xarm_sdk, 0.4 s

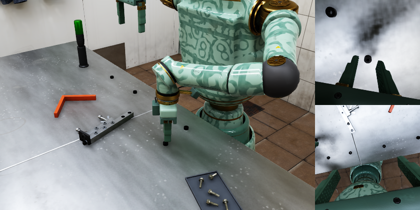R 397 -107 314, -1 0 -100, 0 -100 0, 110. L 451 156 41, -1 0 -100, 59 81 0, 34. Base. Camera 951 760 613, -52 -68 -51, -79 61 0
right.set_servo_cartesian([397.2, -107.0, 313.9, 179.8, 0.4, 0.0])
right.set_gripper_position(850)
left.set_servo_cartesian([451.3, 156.3, 41.4, -179.8, -0.3, 144.1])
left.set_gripper_position(263)
base.move(0.0, 0.0, 0.0)

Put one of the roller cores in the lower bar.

right.set_servo_cartesian([397.2, -106.9, 313.9, 179.8, 0.4, 0.0])
left.set_servo_cartesian([452.5, 157.2, 34.6, -180.3, -0.2, 144.1])
left.set_gripper_position(202)
base.move(0.1, 0.2, 0.0)
